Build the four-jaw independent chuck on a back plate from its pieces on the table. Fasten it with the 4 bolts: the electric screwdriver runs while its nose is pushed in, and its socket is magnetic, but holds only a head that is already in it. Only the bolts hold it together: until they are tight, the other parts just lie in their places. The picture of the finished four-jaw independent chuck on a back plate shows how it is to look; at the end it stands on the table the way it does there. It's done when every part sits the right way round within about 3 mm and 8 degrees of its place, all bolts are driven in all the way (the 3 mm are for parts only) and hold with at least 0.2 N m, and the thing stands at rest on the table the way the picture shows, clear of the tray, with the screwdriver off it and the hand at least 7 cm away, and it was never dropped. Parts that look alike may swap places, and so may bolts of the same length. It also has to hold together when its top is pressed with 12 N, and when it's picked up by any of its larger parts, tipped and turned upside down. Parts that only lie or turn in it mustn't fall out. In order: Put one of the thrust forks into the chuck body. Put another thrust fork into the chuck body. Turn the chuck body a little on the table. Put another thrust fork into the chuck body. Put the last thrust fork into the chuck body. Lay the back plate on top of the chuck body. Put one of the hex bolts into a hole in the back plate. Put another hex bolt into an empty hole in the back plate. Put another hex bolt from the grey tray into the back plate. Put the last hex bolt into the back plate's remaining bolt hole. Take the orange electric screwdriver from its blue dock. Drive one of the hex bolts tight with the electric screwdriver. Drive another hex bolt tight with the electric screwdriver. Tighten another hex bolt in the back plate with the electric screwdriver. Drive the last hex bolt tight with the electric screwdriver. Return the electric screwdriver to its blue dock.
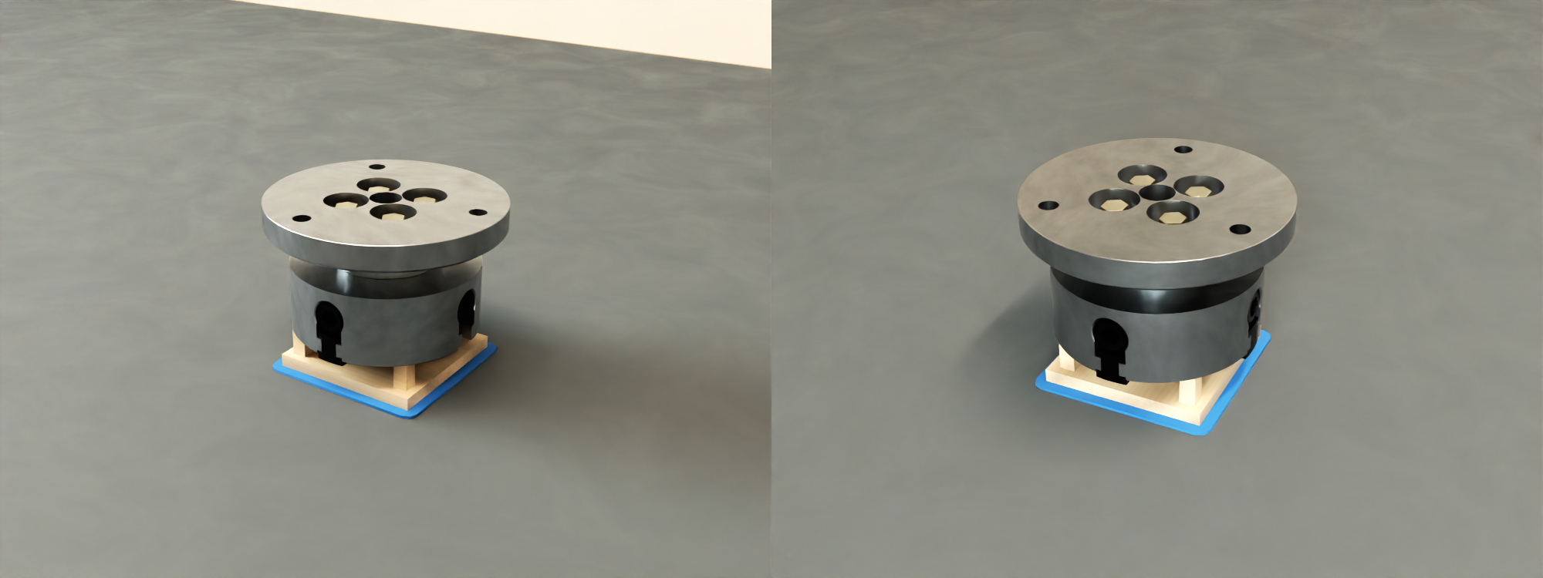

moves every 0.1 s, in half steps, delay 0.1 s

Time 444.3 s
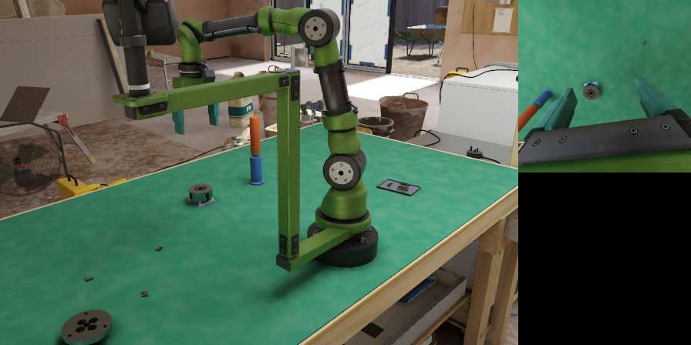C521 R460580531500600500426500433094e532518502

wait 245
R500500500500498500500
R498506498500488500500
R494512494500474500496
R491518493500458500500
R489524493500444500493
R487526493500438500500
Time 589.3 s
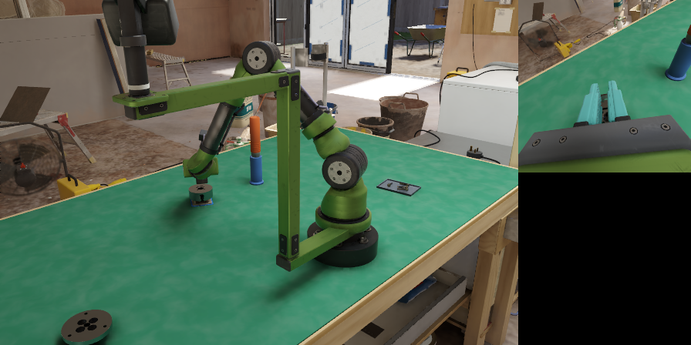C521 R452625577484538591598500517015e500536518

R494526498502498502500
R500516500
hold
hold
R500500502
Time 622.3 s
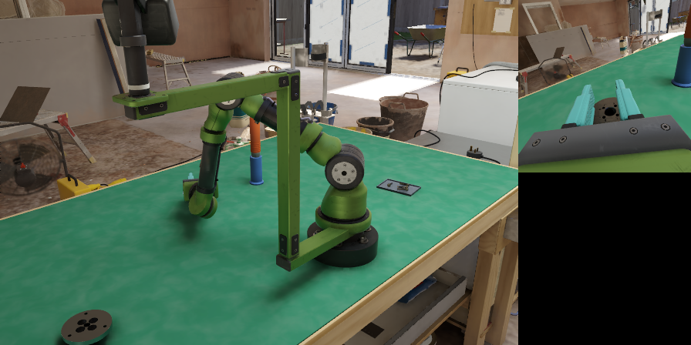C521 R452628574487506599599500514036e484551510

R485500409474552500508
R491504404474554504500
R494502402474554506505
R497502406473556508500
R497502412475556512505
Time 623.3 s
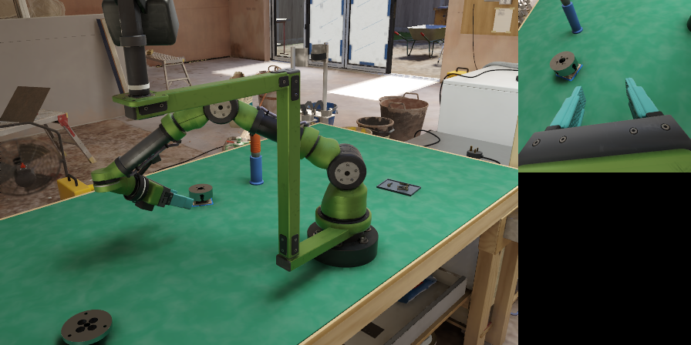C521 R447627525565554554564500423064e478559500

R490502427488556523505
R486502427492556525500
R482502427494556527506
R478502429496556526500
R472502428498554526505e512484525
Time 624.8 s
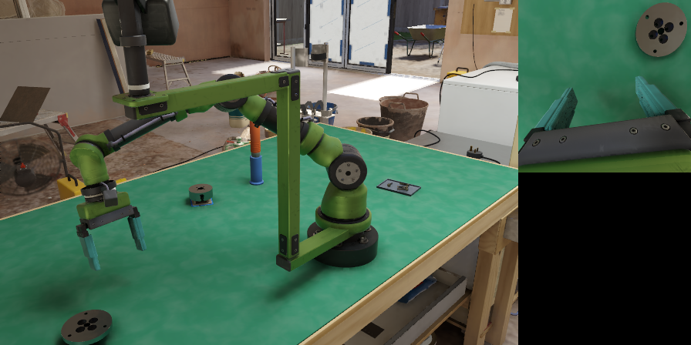C521 R423628456517597482423501436093e483550493

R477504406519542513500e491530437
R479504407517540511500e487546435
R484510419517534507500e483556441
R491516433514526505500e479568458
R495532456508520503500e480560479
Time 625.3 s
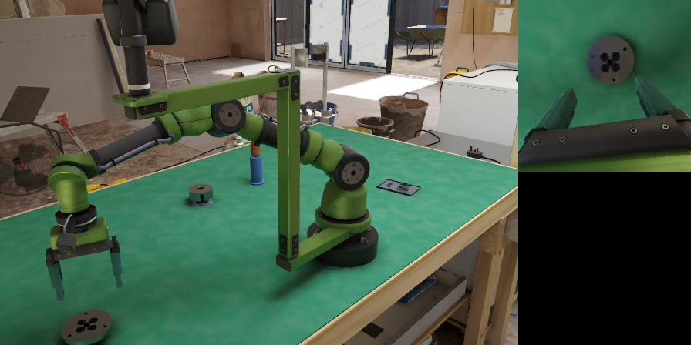C521 R417630431502600495405501469093e480561475

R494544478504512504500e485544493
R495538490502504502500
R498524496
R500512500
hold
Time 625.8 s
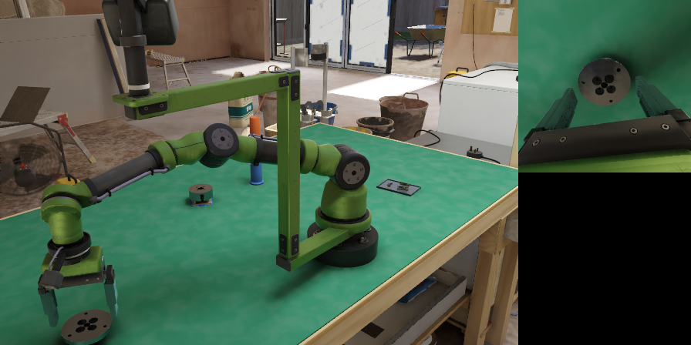C521 R416638424500600500402500479093e477572471

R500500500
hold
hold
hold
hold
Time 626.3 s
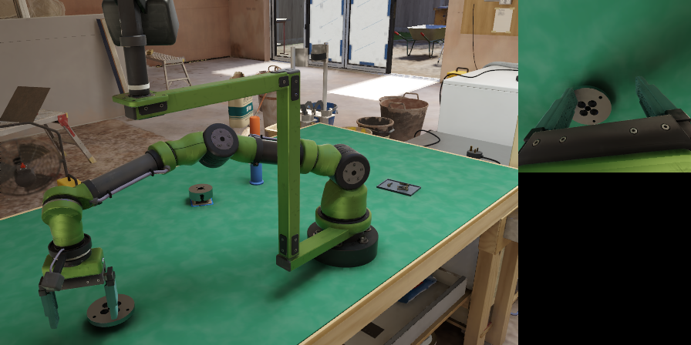C521 R416639424500600500402500479093e477572472

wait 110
R505500508e495496518
R511500517
R518500529
R527500536
R527500538
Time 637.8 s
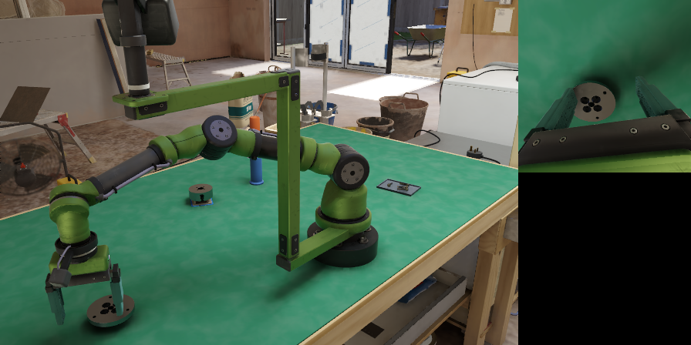C521 R418639428500600500402500479093e476568478

R523500534
R514502527
R507502517e500494520
hold
R502500502
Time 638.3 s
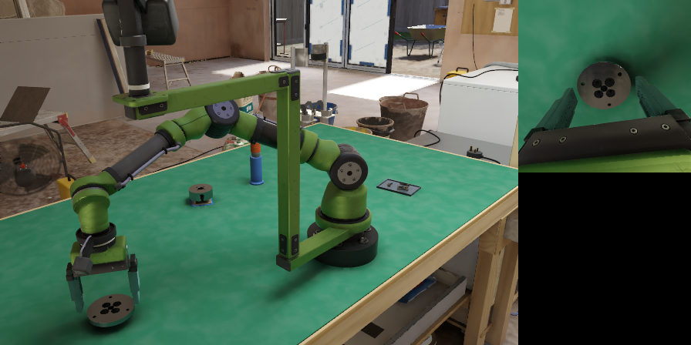C521 R423639436500600500402500479093e477561488

hold
hold
hold
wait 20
R500506502
R500512502
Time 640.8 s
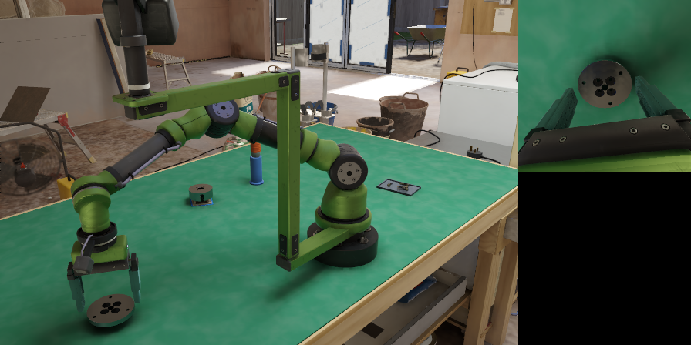C521 R424639436500600500402500479093e477561489

R500516502
R498518500
R498520500
R500518500
R500516500
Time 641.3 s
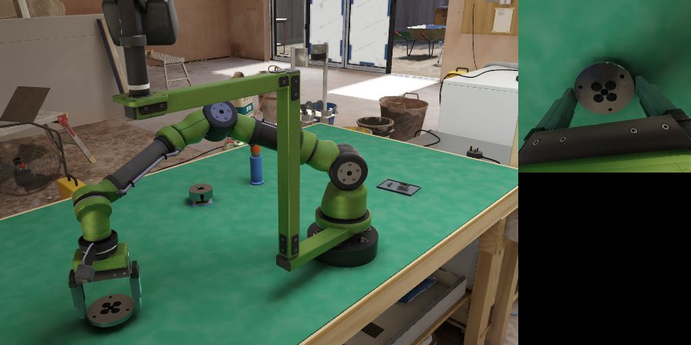C521 R423644437500600500402500479093e476563489

R500512500
R500508500
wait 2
R500500500500500500460
R500500500500500500460
R500500500500500500460
hold
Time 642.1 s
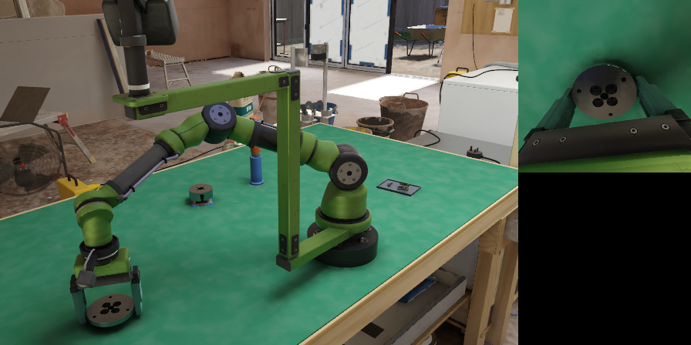C521 R423647437500600500402500479093e476564489

hold
R500498498500500500490
R500498498500500500490
R500498498500500500490
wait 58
R500496500
R500484500
R500468504
